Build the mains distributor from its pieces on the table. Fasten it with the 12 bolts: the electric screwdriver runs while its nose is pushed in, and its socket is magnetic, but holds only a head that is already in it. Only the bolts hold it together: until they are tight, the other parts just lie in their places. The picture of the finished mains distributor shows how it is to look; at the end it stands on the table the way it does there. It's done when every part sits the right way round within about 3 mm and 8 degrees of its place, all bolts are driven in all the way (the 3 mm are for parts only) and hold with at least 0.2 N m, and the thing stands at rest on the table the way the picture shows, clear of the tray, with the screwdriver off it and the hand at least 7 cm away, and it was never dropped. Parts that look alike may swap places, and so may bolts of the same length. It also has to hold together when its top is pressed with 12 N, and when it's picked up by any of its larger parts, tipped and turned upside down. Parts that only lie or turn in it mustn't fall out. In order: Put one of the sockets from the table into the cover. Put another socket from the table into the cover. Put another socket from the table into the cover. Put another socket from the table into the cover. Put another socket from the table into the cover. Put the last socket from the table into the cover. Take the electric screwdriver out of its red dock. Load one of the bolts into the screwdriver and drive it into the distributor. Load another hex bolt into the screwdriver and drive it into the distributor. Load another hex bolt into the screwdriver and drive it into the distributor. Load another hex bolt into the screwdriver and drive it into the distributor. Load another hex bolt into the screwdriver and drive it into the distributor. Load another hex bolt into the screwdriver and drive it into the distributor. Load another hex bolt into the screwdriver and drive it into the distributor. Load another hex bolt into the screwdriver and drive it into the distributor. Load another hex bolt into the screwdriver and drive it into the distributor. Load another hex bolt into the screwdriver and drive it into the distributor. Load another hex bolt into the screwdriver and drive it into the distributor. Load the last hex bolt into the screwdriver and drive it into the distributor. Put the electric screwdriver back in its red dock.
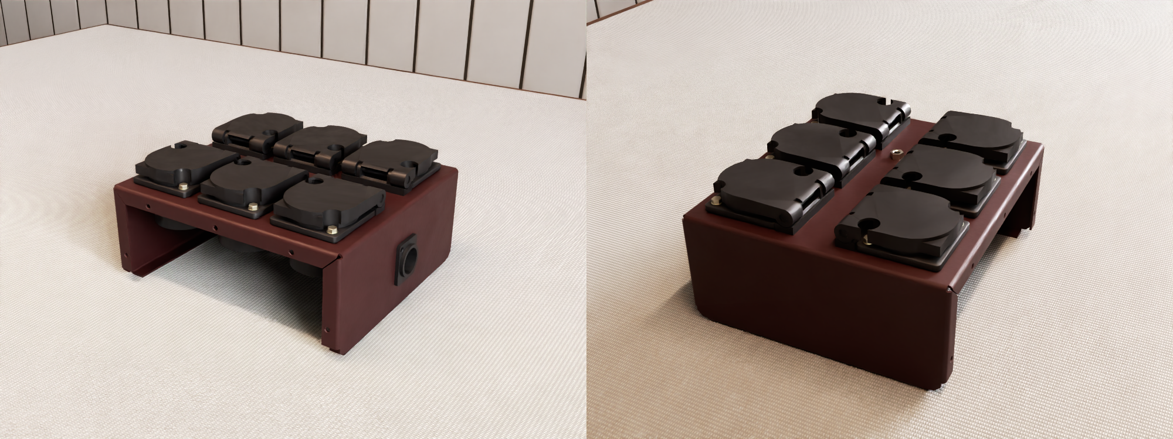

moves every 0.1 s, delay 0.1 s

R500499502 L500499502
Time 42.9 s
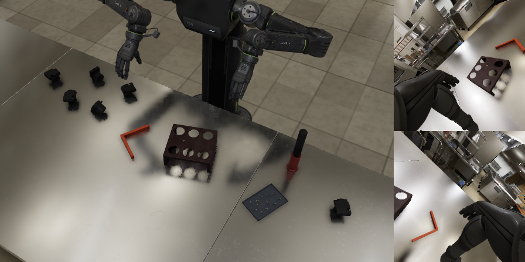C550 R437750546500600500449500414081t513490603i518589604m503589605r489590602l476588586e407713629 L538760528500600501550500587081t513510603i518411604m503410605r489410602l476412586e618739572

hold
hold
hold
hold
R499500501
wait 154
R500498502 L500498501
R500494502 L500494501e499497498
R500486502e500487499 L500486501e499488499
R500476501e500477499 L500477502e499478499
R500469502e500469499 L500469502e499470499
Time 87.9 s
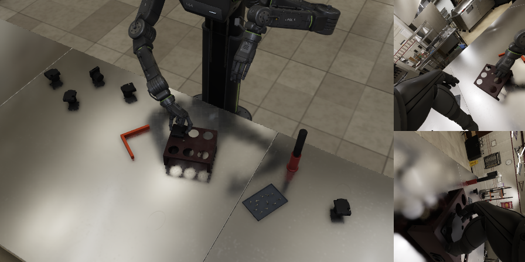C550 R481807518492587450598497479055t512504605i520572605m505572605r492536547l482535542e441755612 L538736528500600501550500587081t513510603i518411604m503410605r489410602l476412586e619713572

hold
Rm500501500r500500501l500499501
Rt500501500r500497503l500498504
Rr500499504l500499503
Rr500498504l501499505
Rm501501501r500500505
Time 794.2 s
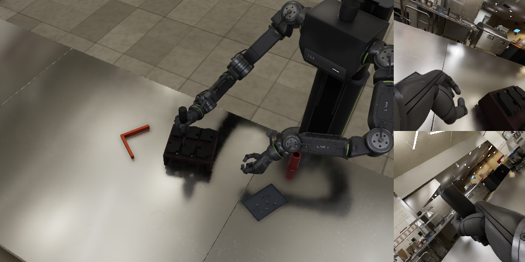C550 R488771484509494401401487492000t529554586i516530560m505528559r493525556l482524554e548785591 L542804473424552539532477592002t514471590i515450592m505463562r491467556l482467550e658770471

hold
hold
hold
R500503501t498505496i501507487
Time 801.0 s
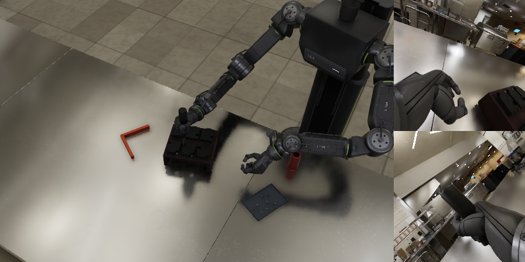C550 R488772483508495401401487492000t529554586i516530559m505529559r492525556l482524554e548785590 L542804473424552539532477592002t514471590i515450592m505463562r491467556l482467550e658770471

hold
hold
hold
Rt499503499
Ri501508487
Rt498503498
Rt498504498
hold
Rt498504498r498512487
Rt498504497
Rm500509488l498510484
hold
Rt498504497
Ri502508487l499510484
Rt498505497
hold
Rt499502499
Rt500501500m500509489
hold
hold
Rr499512487l500510484
Rt499502499
Ri501508488
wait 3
Rt498502499m499509489
Rt498503499
Rt498503498i500508488l499510484
Rt499502499
hold
hold
Rt499503498
hold
Rt498504498r498512487
hold
Ri501508488
Rm500509489
hold
Rt498504497
hold
Rt498505497
Ri502507487
hold
hold
Rt499502499
Rt500501499
hold
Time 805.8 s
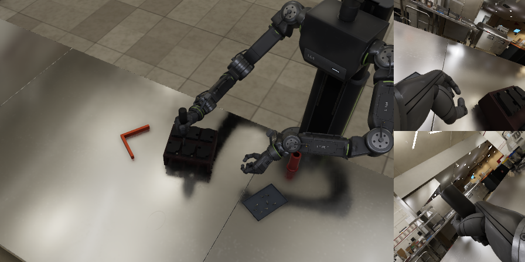C550 R488772483508495401401487492000t530553586i517530559m505528559r492525556l482524554e548785590 L542804473424552539532477592002t514471590i515450592m505463562r491467556l482467550e658770471

hold
Rt499502499
hold
Ri501508488
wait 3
Rt498502499
hold
Rt498503499
Rt499502499i500508488
hold
hold
Rm500509490
Rt499503499i501508488
Rr499512487
hold
Rt498503498
Rt498504498
Rl499510484
Rt498504497m499509489
hold
Rt498504497
Rt498504498
hold
hold
Rt498505497
Rm500509489
hold
Ri502507487
hold
hold
Rt499502499
Rt500501499
hold
hold
Rt499502499
hold
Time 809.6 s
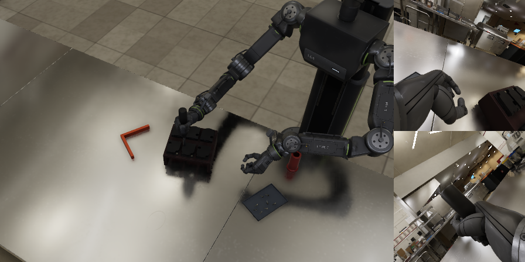C550 R488772483508495401401487492000t530553586i517530559m505529559r493525556l482524554e548785590 L542804473424552539532477592002t514471590i515450592m505463562r491467556l482467550e658770471

hold
Ri501508488l499510483
hold
hold
Rr498512488
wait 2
Ri500508488
hold
Rr498512487
hold
Rt498503499l499511484
hold
Rr499512487
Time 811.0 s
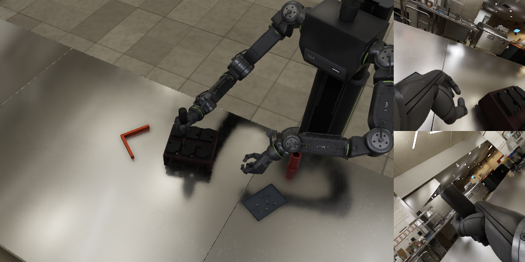C550 R488772483509495401401487492000t529553586i516530560m505529559r492525556l482524554e548785590 L542804473424552539532477592002t514471590i515450592m505463562r491467556l482467550e658770471

hold
Rt499504498i501508487
Rm500509488
hold
Rt498504497
hold
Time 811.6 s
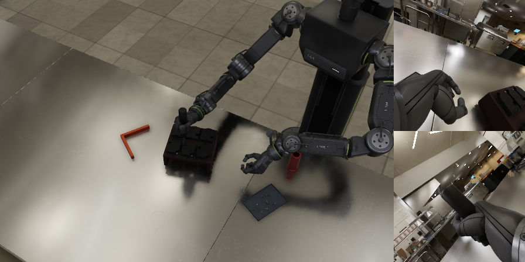C550 R488772483509495401401487492000t529554586i516530560m505528559r493525556l482524554e548785590 L542804473424552539532477592002t514471590i515450592m505463562r491467556l482467550e658770471

Rt498505497i502508488
L501500500499500500500
R500499501 L504502498498500498500
R500496501t499502499 L508504495496501494500
R501493501t500501499l500511485 L513506491493503490500
R501491501 L516507488490504487500
R502484501 L519509486488505484500t501498499i501502499m500500499r500500498l500500499
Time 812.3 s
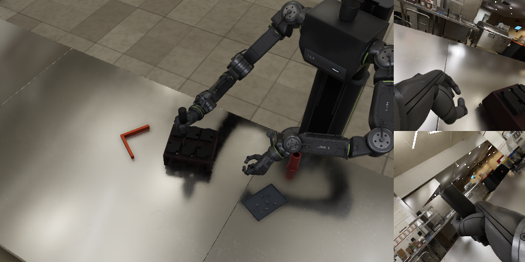C550 R488771483508495401401488492000t530553586i517530560m505528559r493525556l482524554e548785591 L544805471427558538532479593002t514471590i515450592m505463562r491467556l482467550e658769470

R504476500499500499500 L521510485487506482500m500500498l500500498
R509477497499500494500 L523511484487506481500i500502499m500500497r500500497l500500498e499479491
R513482492498500488500r498512486e495494497 L522512483487506481500t500501501i500499501m500500501r500500501l500500502
R518489488497500483500i501507487 L522512483487505481500t500499500i500501500m500500501r500499501l500500501
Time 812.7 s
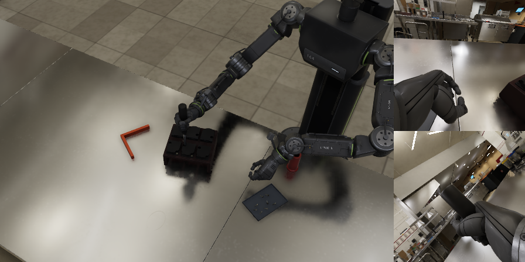C550 R489766483508493401401490493000t530553586i517530560m505528559r493525556l483524554e546784591 L551809466442575532534486593000t515470589i516451591m505463560r491467554l482467548e659763467

R520495485496500480500m499509489l499510485 L523513482487506481500t500501501i500499501m500500502r500500502l500500502
R523498484496500479500e508501487 L523513483487506481500r500500501
R524500483497499478500 L523513484486506481500m500500501
R524500484497499478500 L522513485486506481500
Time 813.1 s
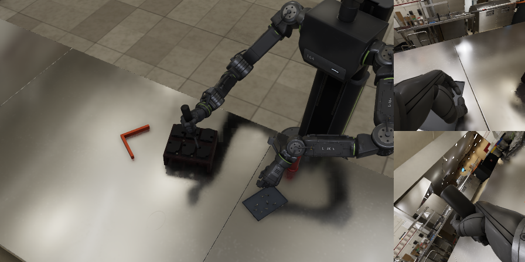C550 R495763478506487401401511493000t530553586i517530559m504528559r492525556l482524554e548784588 L559814459462590523538492592001t515470590i516451592m505464562r491466555l482467550e659758465

R523501484497500477500 L521514485487505482500
R523502485497500477500m500509489r499512486 L520515486488505483500
R524503484496500477500 L518518489489504485500
R525503483496500477500l499510485 L512518493492503490500
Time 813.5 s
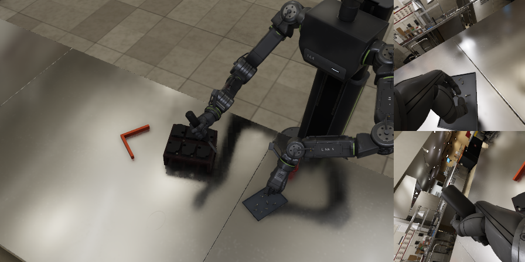C550 R502764473502482402407536491000t530553586i517530559m504528559r492525556l482524554e552785583 L566820454483598511543498590001t515471590i516450592m505464562r491466556l482467550e658756465

R524506484497500478500i500508488 L507517497496502494500
R521513486497500481500r499512487 L503512500e494502502
R517521489498500484500
R511524493499500490500
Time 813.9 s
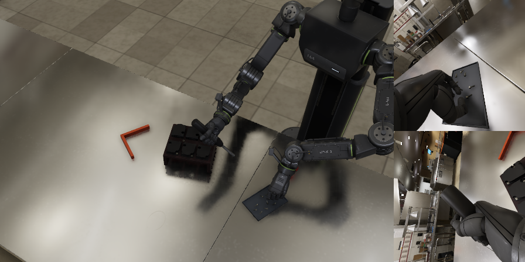C550 R509766467497477403419558489000t530553586i516530559m504528559r493525556l482524554e558787577 L570826451492600505546499589001t515471590i516450592m505464562r491466556l482467550e657758466

R505520497t498503499 L500499501
R502512500
Rm500509489
hold
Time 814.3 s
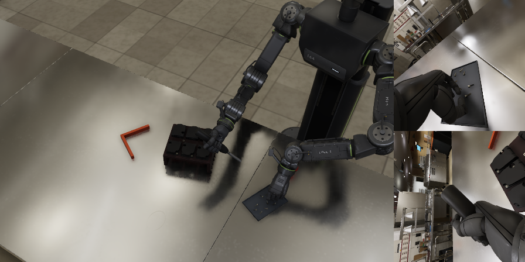C550 R512773465495476403425565488000t529553586i516530559m504528559r493525556l482524554e562790576 L570826452493600505546499589001t515471590i516450592m505464562r491466556l482467550e656757466

Rt498504498i501508487
R501498501500500499500
hold
Rt499504497
Ri502508488
Rt499505497
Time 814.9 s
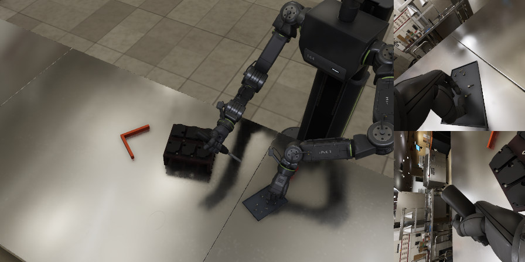C550 R512774465494476403425565488000t529554586i517530559m505528559r493525556l482524554e563790576 L570826452493600505546499589001t515471590i516450592m505464562r491466556l482467550e656757466

hold
Rt499502499
Rt499501499
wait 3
Rr498512487
hold
hold
L499500502
L496501503500503500500
L494503504500504500500
L493504505499505501500
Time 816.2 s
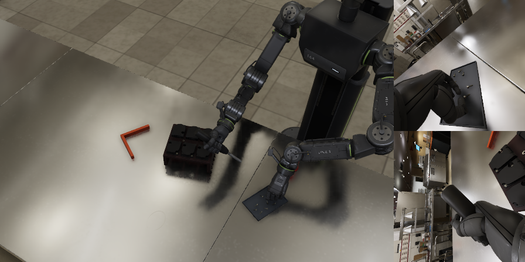C550 R512774465494476403425565488000t530553586i517530560m505528559r492525556l482524554e563790576 L569826452493600505547499588001t515471590i516450592m505464562r491466556l482467550e656757466

Ri501508487r499512487 L494506504499504501500
L496507504
L499507502
L500505501
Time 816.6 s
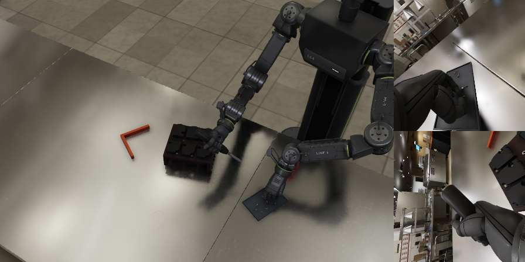C550 R512774465494476403425565488000t530553586i517530559m505528559r493525556l482524554e563790576 L567829453492600505551500586001t515471590i516450592m505464562r491466556l482467550e654758467

L500503500
L500502501
hold
Lt499500500i499500500
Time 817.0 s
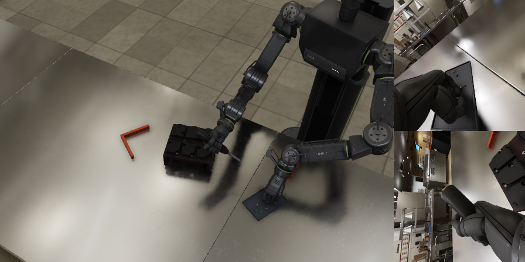C550 R512774465494476403425565488000t530553586i517530559m505528559r493525556l482524554e563790576 L567830453492600505551500586001t515471590i516451591m505464562r491466556l482467550e654759467

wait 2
L501501501t500500501
Li500500501
hold
Ri500508487
hold
Lt500501501i499500501
hold
Lt500496501i500504501
Rt499503499i501508487
Lt500496500i500505500
L501502500t500496500i500504500
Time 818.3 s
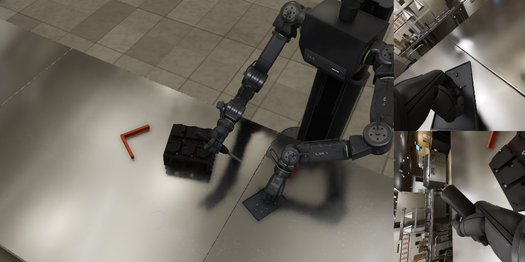C550 R512774465494476403425565488000t529553586i516530559m505528559r493525556l482524554e563790575 L566830453492600504551500586000t514467590i516454592m505464562r491466556l482467550e654759467

Rt499504498 Lt500500499i500501499
Lt501498498i501503498m500500499r500500499l500500499
L501502501t501497498m500500497r500500497l500500498
Rt498504497
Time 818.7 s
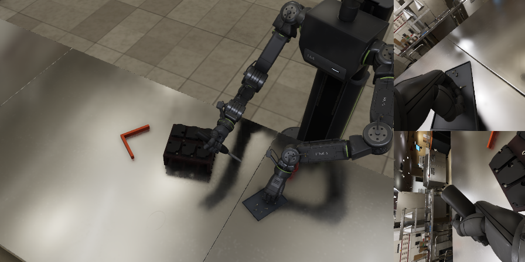C550 R512774465494476403425565488000t530554586i516530559m505528559r493525556l482524554e563790575 L566830453492600504551500586000t514467590i516455591m505464562r491466555l482467550e654760467

Ri502508487m501509489 Lm500500497l500500498
Lm500500498r500500498l500500498
Rt498504497 Lm500500498
Rt499502499 Lr500499498l500499498
Rt500501500m500509489 L501500501m500500498
L501498501r500499498
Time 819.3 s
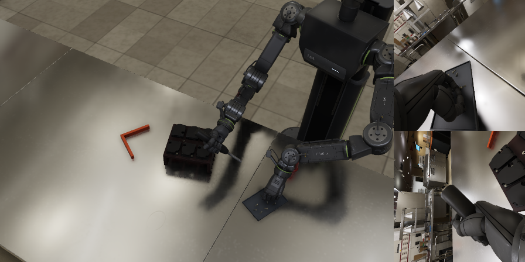C550 R512774465494476403425565488000t529554586i517530559m505528559r493525556l482524554e563790575 L566830453492600505551500586000t515467589i516456591m505463557r491466551l482466546e654760467

Rm499509489 L501497501t501498499m500499498l501500499
L501495501i500502499r500499499
L501493501i500502499
L501493501m500500501
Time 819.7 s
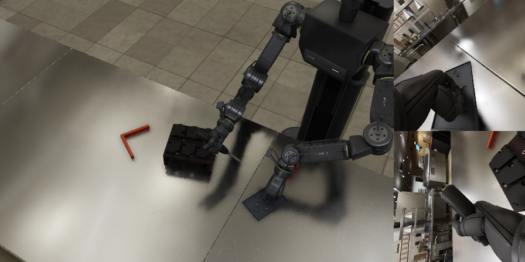C550 R512774465494476403425565488000t530553587i517530559m505528559r493525556l482524554e563790576 L567829453492600505551500586000t515466590i516456591m505463555r492465549l482466545e654759467

L500495501i500501500r500500501l500500501
Ri501508488 Lt500499500
hold
Lt500498499i500502499m500500501
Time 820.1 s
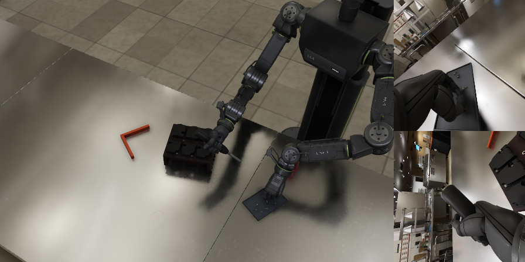C550 R512774465494476403425565488000t530553587i517530559m505528559r493525556l482524554e563790576 L566828453492600505551500586000t515467590i516456591m506463556r492465550l482466545e654759467

Lt500498499
Rt498502499
hold
hold
Rt499502499 L501499501
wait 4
Ri500508487
hold
hold
Rr498512487
Rt499503498
Ri501508488
Rm500509490
Rt498503498
Rt498504498
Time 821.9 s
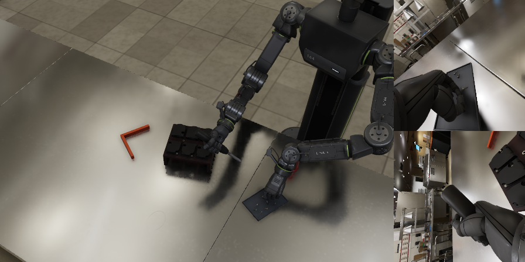C550 R512774465494476403425565488000t529554586i516530560m505529560r492525556l482524554e563790576 L566828453492600505551500586000t515466590i516456591m506463557r492465550l482466546e654759467

Rr499512487
hold
Ri502507487
Rt498504497m500509489
hold
Rt499502499
Rt500501500
hold
hold
Lt499499500
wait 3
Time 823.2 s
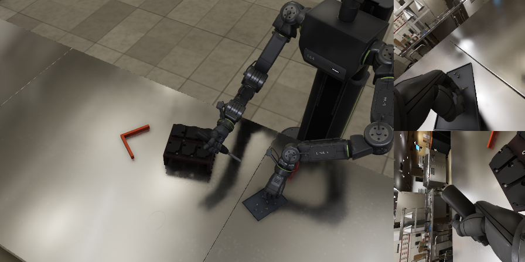C550 R512774465494476403425565488000t530553587i517530559m505529560r493525556l482524554e563790576 L566828453492600505551500586000t514467590i516456591m506463557r492465550l482466546e654759467

Ri501508487
Lt500498499
hold
hold
L501497501500499500500
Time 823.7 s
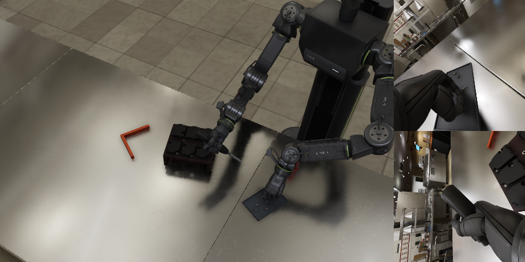C550 R512774465494476403425565488000t530553587i517530559m505529560r493525556l482524554e563790576 L566828453492600505551500586000t514466590i516456591m506463557r492465550l482466546e654759467

Rm500509488 L502494501500496500500
L504493501500492500500
L505495502500486500500
L505497502500481500500
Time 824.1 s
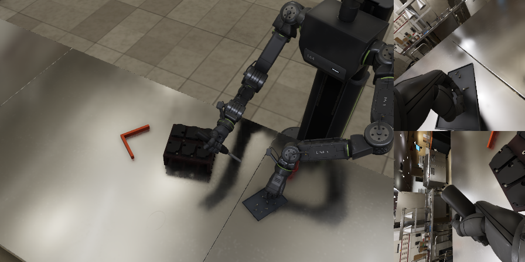C550 R512774465494476403425565488000t530553587i517530559m505529559r493525556l482524554e563790576 L567827453492600504547500588000t514466590i516456591m506463557r492465550l482466546e654758467

L504498502500478500500e487503506
Ri500508488 L505499501500477500500
L505499501500476500500
L506500501500476499500e482497505
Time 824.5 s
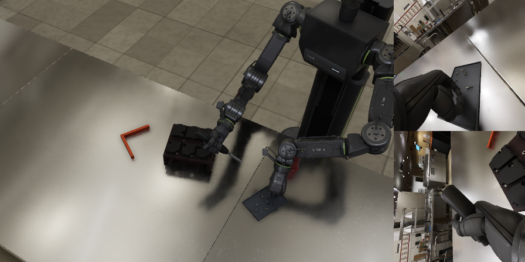C550 R512774465494476403425565488000t530553587i516530559m505529559r493525556l482524554e563790576 L568826453491600503526500597000t514466590i516456591m506463557r492465550l482466546e651759468

Re495498500 L506499501500476499500e478489504
Rt498503498 L506498501500476499500t501499500e477485504
Ri501508487 L506498501500476500500e474480505
L506499501500475500500e472476506
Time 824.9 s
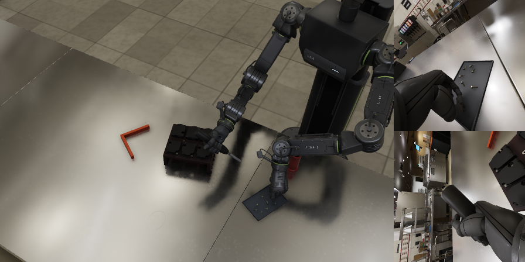C550 R512774465494476403425565488000t530553587i516530560m505529559r493525556l482524554e562790576 L570827453491600501498499600000t514466590i516456591m506463557r492465550l482466546e646757469

Rt499503498 L506499501499475500500t500498499e469473508
Rt499504498 L506498501499475499500e469475511
L505497501500476499500e470478513
L505498501500476499500e473482514
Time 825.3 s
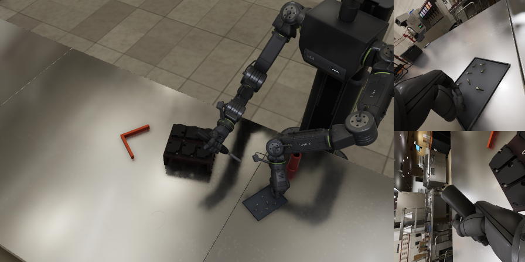C550 R512774465494476403425565488000t529554586i516530559m505529559r493525556l482524554e562790576 L572827453491600498470500595000t515466590i516456591m506463557r492465550l482466546e637749471

L505498501500477500500e475486514
Rt498504497i502508487l500511485 L505499501500480500500e479491513
L504500501500484500500
R501499501 L503504501500490499500e488502510
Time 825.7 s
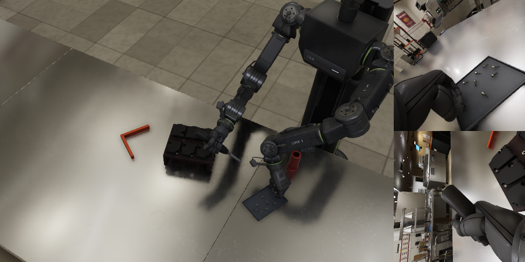C550 R512774465494476403425565488000t529554586i516530559m505529559r493525556l482524554e562790576 L573827453492600495446500584000t515466590i516456591m506463557r492465550l482466546e629743475

Rt499502499 L503507501
Rt500501500 L501508501500498500500
L501505500500499500500
Lt500499500
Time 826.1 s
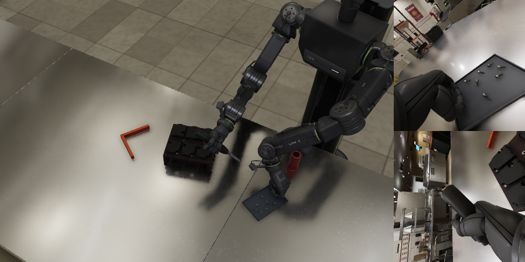C550 R512774465494476403425565488000t530554586i517530559m505529559r493525556l483524554e562790576 L574829453493600495438500579000t515466590i516456591m506463557r492465550l482466546e626744478

Rl499510484 Lt500501500i500501500
Li500499500
Lt500502500i500498500
Lt500504500i499495500m500500501r500500501l500500501
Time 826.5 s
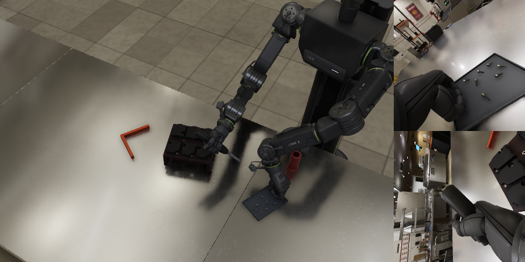C550 R512774465494476403425565488000t530553586i517530559m505528559r493525556l482524554e562790576 L574829452493600495438500579000t515467590i516456592m506463557r492465550l482466546e626745478

Rl499510485 Lt500504500i499494500m500501503r500501502l500501502
Ri501508488 Lt500503500m500501503r500501504l500501502
Lt500502500m500501503r500501503l500501502
Lm500500502l500501502
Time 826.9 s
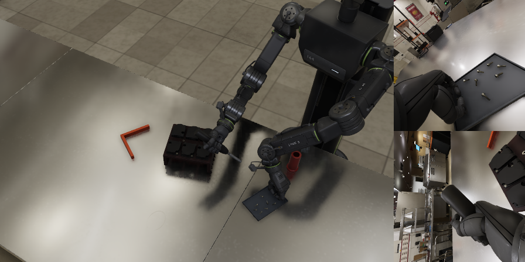C550 R512774465494476403425565488000t530553586i517530559m505528559r493525556l482524554e562790576 L574829453493600495438500579002t514471590i515450591m506464559r492466552l482467547e626745478

Lm500500502r500500502l500500501
Ll500500501
Rl498510484
Ll501500501
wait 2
Rt498502499l499510484
Rt498503498m499509489
hold
Rt499502499i500508487
hold
Rm500509489
Rl500510484
hold
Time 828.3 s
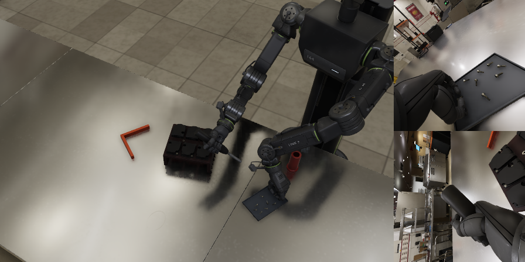C550 R512774465494476403425565488000t530553586i516530559m504529559r493525556l482524554e562790576 L574829452493600495438500579003t514472590i515449592m506464562r492466556l483467550e626745478

Rt499503499i501508487
L502495501500501500500
Rt498503498 L502489501501502500500
Rt498504498 L502486500502506500500
Rt498504497 L501488500504512500500
L501493499506517500500
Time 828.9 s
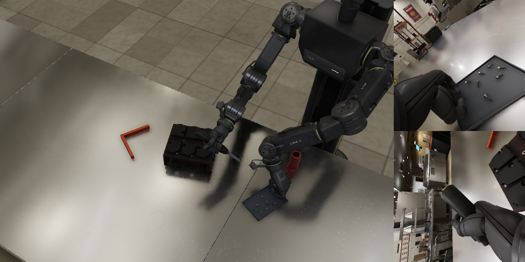C550 R512774465494476403425565488000t529554586i516530559m504529559r493525556l482524554e562790576 L574826452493600496441499581003t514472590i515449592m506464562r492466556l483467550e627743477

Ri502508488 L500495499507521499500
L500496499508523499500
L499496499508524500500e513491491
Rt499502499m500509489 L500496499508524500500
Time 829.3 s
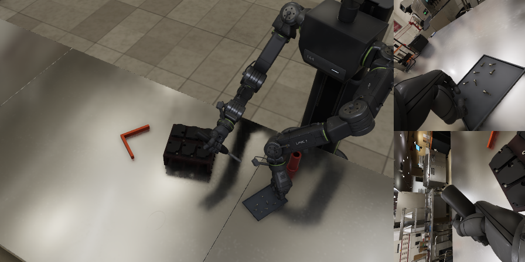C550 R512774465494476403425565488000t529554586i517530560m504529559r493525556l482524554e562790576 L574825452494600506462492592003t514472590i515449592m506464562r492466556l483467550e632739473

Rt500501500 L500496499508524500500
L500497499507524500500
L499497499507524500500
L499497499506524501500e517504491
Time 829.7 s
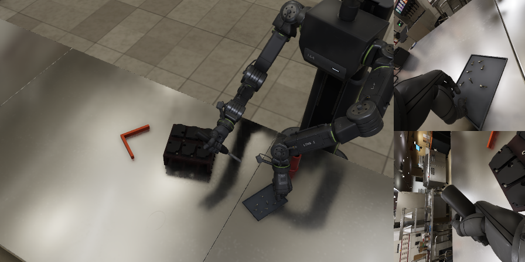C550 R512774465494476403425565488000t530553587i517530560m505529559r493525556l482524554e562789576 L574824452498599516489484598003t514472590i515449592m506464562r492466556l483467550e636737470

L499497499505525501500
L500498500505525502500
Rl499510484 L500498500504525502500
Ri501507487 L500499500503525502500
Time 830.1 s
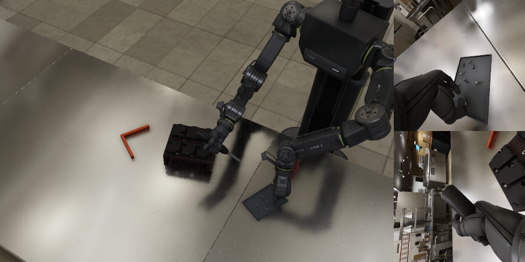C550 R512774465494476403425565488000t530553587i517530560m505529559r493525556l482524554e562789576 L573824452502597522517478596003t514472590i515449592m506464562r492466556l483467550e642737467

L499499500502525503500
L500499500502525503500
L500499500501525504500
L500500500501524504500
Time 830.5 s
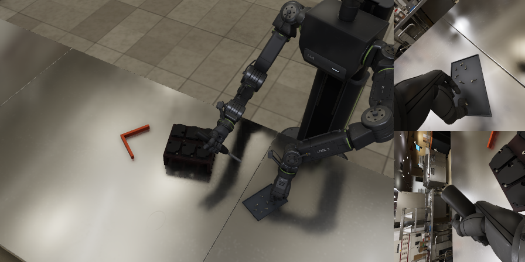C550 R512774465494476403425565488000t530553587i517530559m505529559r493525556l482524554e562789576 L573824452507597524545476586003t514472590i515449592m506464562r492466556l483467550e647738465

Rr499512486 L500500500500524504500
L501501500500524504500
L500500501500525505500e508503497
L500500501500525505500
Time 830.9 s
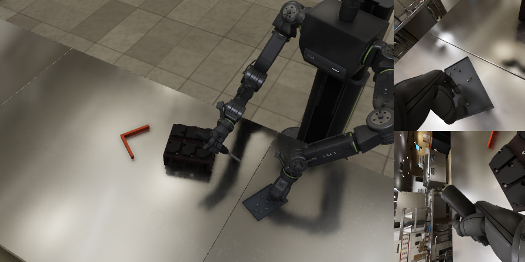C550 R512774465494476403425565488000t530553587i517530559m505529559r493525556l482524554e562789576 L573824451509597522568478570003t514472590i515449592m506464562r492466556l483467550e651739464

L500500500500525505500
L500500500500525505500
L500500501500525505500
L500500501500524505500
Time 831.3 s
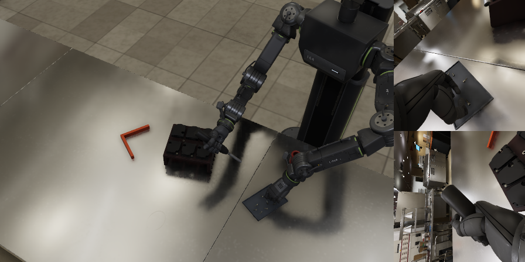C550 R512774465494476403425565488000t530553587i517530559m505528559r493525556l482524554e561790576 L573824451509598520586482547003t514472590i515449592m506464562r492466556l483467550e654740463

L500501501500525505500
Rm501509489 L500501501500525504500
L500500501500525504500
Ri500508488m500509489 L500500501500525505500
